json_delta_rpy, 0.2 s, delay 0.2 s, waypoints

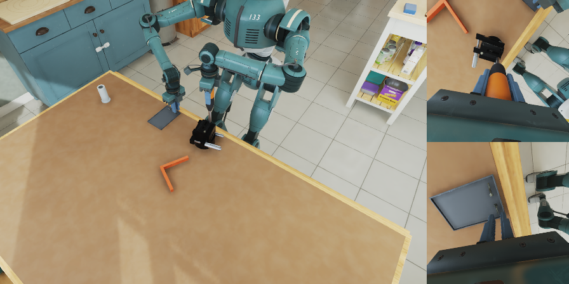R 426 -161 38, 0 0 -100, -100 6 0, 13. L 442 74 250, 0 0 -100, -94 -35 0, 36. Base. Camera 1122 616 1019, -50 -39 -77, -61 79 0

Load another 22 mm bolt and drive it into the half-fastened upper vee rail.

{"right": {"position": {"x": 0.3, "y": 0.0, "z": 0.4}, "rotation": {"roll": 0.2, "pitch": -0.1, "yaw": 0.2}}, "left": {"position": {"x": -0.1, "y": 0.2, "z": -5.7}, "rotation": {"roll": 0.0, "pitch": 0.1, "yaw": 0.2}, "grip": 0.23}, "base": {"forward": -0.1, "left": 0.2, "turn_left": 0.0}}
